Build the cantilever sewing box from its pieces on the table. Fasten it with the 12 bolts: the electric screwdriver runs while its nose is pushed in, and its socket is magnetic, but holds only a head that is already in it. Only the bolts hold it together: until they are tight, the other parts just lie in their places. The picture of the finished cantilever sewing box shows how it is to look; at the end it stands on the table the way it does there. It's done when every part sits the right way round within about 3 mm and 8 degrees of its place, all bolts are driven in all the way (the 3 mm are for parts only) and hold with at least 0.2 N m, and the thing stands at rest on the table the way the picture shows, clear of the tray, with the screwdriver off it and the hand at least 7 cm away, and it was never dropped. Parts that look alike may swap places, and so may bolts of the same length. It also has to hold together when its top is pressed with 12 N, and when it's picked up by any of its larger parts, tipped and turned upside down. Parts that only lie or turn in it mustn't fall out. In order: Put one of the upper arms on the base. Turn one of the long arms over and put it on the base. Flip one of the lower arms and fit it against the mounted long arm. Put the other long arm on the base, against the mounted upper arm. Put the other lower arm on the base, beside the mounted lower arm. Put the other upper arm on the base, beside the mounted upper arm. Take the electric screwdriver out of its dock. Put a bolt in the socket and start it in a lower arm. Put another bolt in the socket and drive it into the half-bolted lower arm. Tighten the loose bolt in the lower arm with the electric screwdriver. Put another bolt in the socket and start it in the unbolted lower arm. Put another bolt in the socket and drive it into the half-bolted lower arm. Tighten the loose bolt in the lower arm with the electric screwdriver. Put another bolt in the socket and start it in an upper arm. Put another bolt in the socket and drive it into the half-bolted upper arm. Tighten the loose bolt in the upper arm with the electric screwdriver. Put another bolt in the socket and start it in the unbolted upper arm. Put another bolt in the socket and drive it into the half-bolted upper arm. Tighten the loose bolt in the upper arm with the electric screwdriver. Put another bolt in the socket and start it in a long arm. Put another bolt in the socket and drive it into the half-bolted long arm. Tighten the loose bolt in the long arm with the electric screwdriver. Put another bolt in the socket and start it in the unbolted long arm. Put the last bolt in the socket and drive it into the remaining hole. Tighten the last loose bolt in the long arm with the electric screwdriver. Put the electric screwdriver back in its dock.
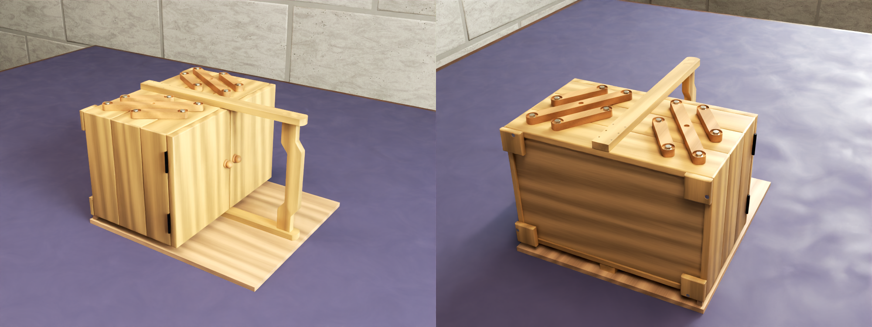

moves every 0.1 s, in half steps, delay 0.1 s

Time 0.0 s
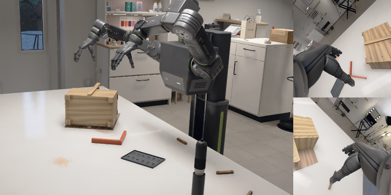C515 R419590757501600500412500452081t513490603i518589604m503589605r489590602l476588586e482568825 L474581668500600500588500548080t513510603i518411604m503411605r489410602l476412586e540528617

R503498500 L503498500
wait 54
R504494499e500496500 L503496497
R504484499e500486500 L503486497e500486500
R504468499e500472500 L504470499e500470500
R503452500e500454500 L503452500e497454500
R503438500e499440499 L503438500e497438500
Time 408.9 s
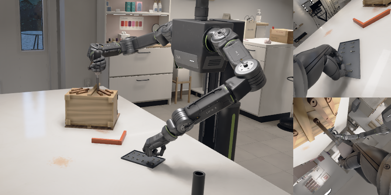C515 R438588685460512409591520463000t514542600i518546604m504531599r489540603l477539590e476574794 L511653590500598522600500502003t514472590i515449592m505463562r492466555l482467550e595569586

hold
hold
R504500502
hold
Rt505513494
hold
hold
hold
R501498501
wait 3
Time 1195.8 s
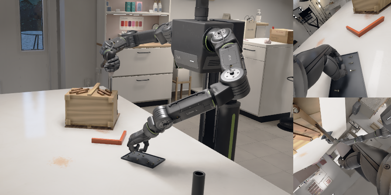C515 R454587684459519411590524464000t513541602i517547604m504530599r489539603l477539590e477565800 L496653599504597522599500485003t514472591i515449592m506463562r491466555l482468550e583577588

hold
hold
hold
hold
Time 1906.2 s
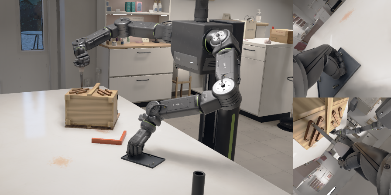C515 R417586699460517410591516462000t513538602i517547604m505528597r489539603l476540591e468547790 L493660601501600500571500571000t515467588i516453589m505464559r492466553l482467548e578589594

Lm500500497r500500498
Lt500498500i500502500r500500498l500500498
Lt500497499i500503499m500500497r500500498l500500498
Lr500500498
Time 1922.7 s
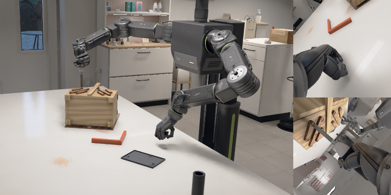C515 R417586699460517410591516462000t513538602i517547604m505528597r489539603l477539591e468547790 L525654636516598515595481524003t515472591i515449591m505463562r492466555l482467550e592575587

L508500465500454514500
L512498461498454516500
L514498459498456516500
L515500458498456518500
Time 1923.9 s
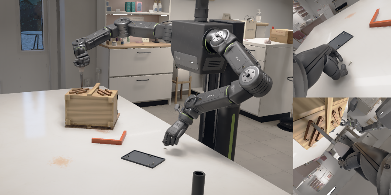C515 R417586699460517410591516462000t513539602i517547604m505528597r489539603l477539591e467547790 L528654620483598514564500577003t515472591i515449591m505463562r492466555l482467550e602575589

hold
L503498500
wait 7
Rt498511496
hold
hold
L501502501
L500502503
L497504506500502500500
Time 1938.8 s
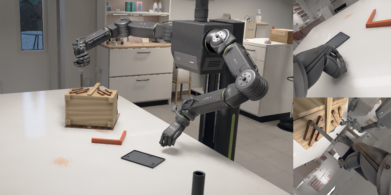C515 R417585699460517410591516462000t513539602i517547604m505528597r489539603l477539591e468547790 L523655622483598515566500575000t516466590i517455591m505462553r491464547l482465543e598578589

R516482482500504492500 L465466483
R528484468499508484500 L460458480
R539488454498510480500l501499500 L452452479
R553494439496514473500 L448450477
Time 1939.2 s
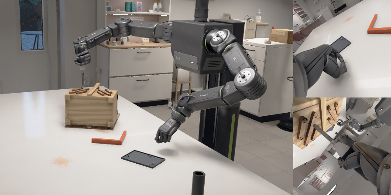C515 R419583695458519411591511460000t513539602i517547604m505528597r489539603l477539591e468546791 L517650619484598515566500575000t516466590i517455591m505462553r491464547l482465543e596576588

R564498425494518467500 L447450476
R573502414494520462500 L447450476
R578504407494522459500e486516477 L451452477
R582508403494522459500 L458458482
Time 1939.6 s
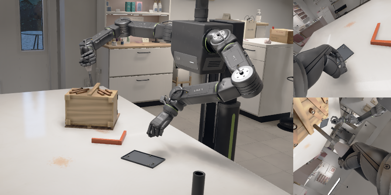C515 R429584683453524415587493450000t513539602i517547604m505528597r489539603l476540592e467548789 L508642615484598515566500575000t516466590i517455591m505462553r491464547l482465543e592574587

R582508403494522456500 L466466485
R583508402494522456500 L476474489t500495497
R583508402493522457500 L483482494
R585508400493522457500t498511496 L492488497
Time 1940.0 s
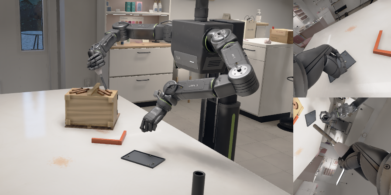C515 R441585666450533420575471441000t513539602i517547604m505528597r489539603l476540592e464557782 L503637613484598515566500575000t516466590i517455591m505462553r491464547l482465543e589573587

R586510402493520457500
R583510405493522457500
R577510410493522457500m500500499e556688405
R569516418491524456500 Le494496497
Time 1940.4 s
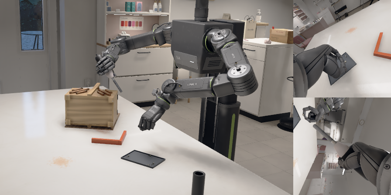C515 R455588650450542425559453434000t513538602i517547604m505528597r489539603l476540591e468583770 L502636613484598515566500575000t516466590i517455591m505462553r491464547l482465543e589573586

R560528429491526456500
R548544443491526456500
R538560456493526455500
R528580468494526456500
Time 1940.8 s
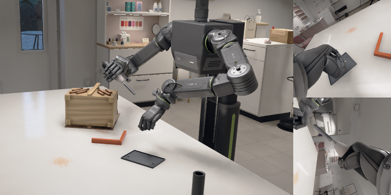C515 R464593638452552429536438430000t513538602i517547604m505528596r489539603l476540591e483606755 L502636612483597515566500575000t516466590i517455591m505462553r491464547l482465543e588572586

R518598481493526457500
R510610490493524457500
R506618497493524457500m500500501
R504620499493524457500
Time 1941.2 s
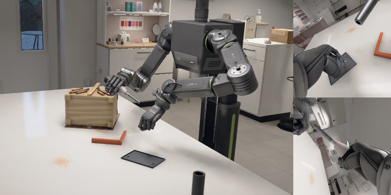C515 R467609634457560433511430430000t513538602i517547604m505528596r489539603l476540591e500618750 L502636612483598515566500575000t516466590i517455591m505462553r491464547l482465543e588572586

R503620500494524459500
R507612499495522460500
R510602496497520465500m500499499
R516584493497518470500
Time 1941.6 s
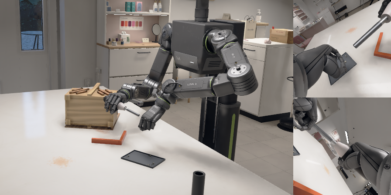C515 R467628634463567436485428433000t513538602i517547604m505528597r489539603l476540591e514623746 L502636612483598515566500575000t516466590i517455591m505462553r491464547l482465543e588572586

R517568489496514476500
R519548488498510483500
R519530488
R516514491500504494500l501499499
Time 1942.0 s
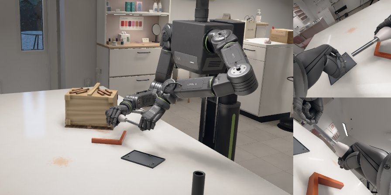C515 R470640632468571437471429436000t513538602i517547604m505528597r489539603l476540591e522625741 L502636612483598515566500575000t516466590i517455591m505462553r491464547l482465543e588572586

R514506495
R510500496
hold
Rl500499500
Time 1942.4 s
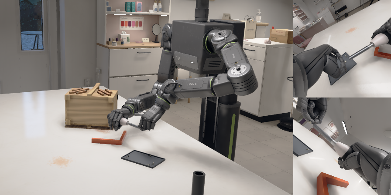C515 R472641630468571437469430436000t513538602i517547604m505528597r489539603l477539591e525625740 L502636612483597515566500575000t516466590i517455591m505462553r491464547l482465543e588572586

hold
hold
hold
Lt501493496i501507496r500500501
Lt502487492i502512492m500500501l500501501
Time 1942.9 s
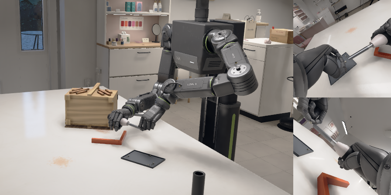C515 R472642630468571437469430436000t513538602i517547604m505528597r489539603l476540591e525625740 L502636612483597515566500575000t516466590i517455591m505462553r491464547l482465543e588572586

Lt502484488i502515488
hold
Lt503483488i503516488m500500499r500500499l500500499
hold
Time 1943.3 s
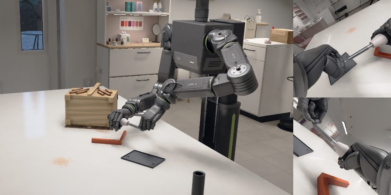C515 R472641630468571437469430436000t513538602i517547604m505528597r489539603l476540591e525625740 L502636612483597515566500575000t515465590i516455591m505462553r491464548l481466543e588572586

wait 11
Rl500499499
hold
hold
hold
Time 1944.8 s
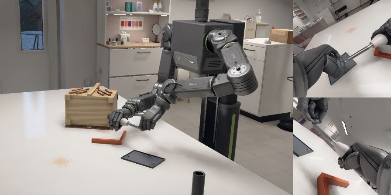C515 R472641630468571437469430436000t513538602i517547604m505528597r489539603l477540590e525625740 L502636612483597515566500575000t515465590i516455591m505462553r491464547l481465542e588572586

hold
Rl499500500
hold
Rt498512495
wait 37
Rm500499499
hold
hold
hold
hold
hold
hold
hold
hold
Ri500490496
hold
hold
Ri500491497
hold
hold
hold
hold
hold
hold
hold
hold
hold
hold
hold
hold
hold
hold
hold
hold
R503496503
R504496499t499511496
R507496496
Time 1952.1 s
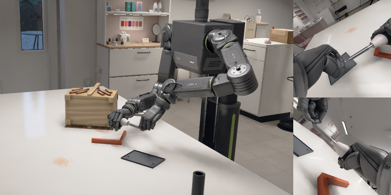C515 R472641630468571437469430436000t513539602i517547604m505528597r489539603l476540591e525625739 L502636612483597515566500575000t515465590i516455591m505462553r491464547l481465542e588572586

R509496495
R509498497e496500498
R506498500
hold
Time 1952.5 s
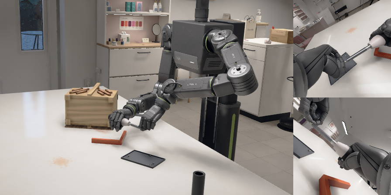C515 R473641629468571437469430436000t513538602i517547604m505528597r489539603l476540591e525625739 L502636612483597515566500575000t515465590i516455591m505462553r491464547l481465542e588572586

hold
Ri499490496
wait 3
Rt499512495 Li503516489
hold
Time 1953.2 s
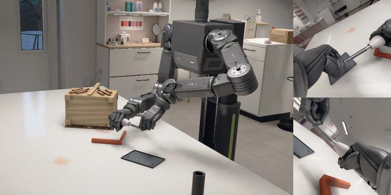C515 R473641629468571437469430436000t513538602i516546604m505528597r489539603l476540591e525625739 L502636612483597515566500575000t515465590i516455591m505462553r491464547l481465542e588572586

Lt503483487
hold
hold
hold
hold
hold
Rt498512495
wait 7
Rl499500500
hold
hold
Rl500499500
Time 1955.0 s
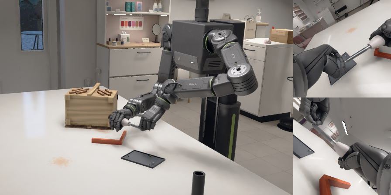C515 R473641629468571437469430436000t513539602i516546604m505528597r489539603l476541591e525625739 L502636612483597515566500575000t515466590i516455592m505462553r491464547l481465542e588572586

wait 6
R501496501
R503496500
R504496499
R506496497
R506496497e494498497
R506498497
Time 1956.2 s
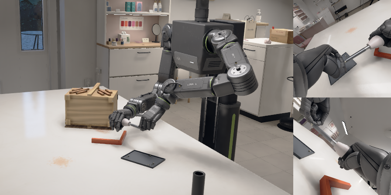C515 R473641628468571437469430436000t513539602i516546604m505528597r489539603l476541591e525625738 L502636612483598515566500575000t515466590i516455592m505462553r491464547l481465542e588572586

R507498499l501499500
R509498497
R510496496
R509496495500500500500e497498494 L498498504
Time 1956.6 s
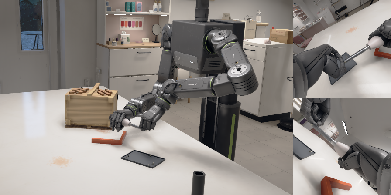C515 R474641628468571437469430436000t513539602i516546604m505528597r489539603l476541591e525624738 L502636612483598515566500575000t514465590i516455592m505462553r491464547l481465542e589572586

R509496495 Lt505483487i504516487
hold
R506496500
hold
